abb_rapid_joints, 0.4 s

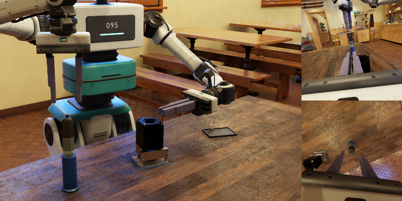R joints 107 50 -91 81 -81 104 -124, 511 -331 1024, 0 0 -100, -42 -91 0, 52. L joints 43 31 -48 79 -48 59 -84, 508 -14 931, 0 -100 -8, -100 0 1, 8. Torso joints 321. Base. Camera 1440 -697 1311, -79 54 -29, 56 83 2
T_ROB_R: MoveAbsJ [107.4,50.4,-91.2,81.1,-80.9,103.6,-123.7], vmax, fine, tool0;
T_ROB_R: g_MoveTo 52.3;
T_ROB_L: MoveAbsJ [42.6,31.1,-48.2,78.8,-47.6,58.8,-83.8], vmax, fine, tool0;
T_ROB_L: g_MoveTo 8.4;
Set_torso [321.3];
Set_base [0.0,0.0,0.0];

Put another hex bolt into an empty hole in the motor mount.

T_ROB_L: MoveAbsJ [42.5,31.0,-48.2,78.6,-47.6,58.9,-84.1], vmax, fine, tool0;
T_ROB_L: g_MoveTo 0.4;
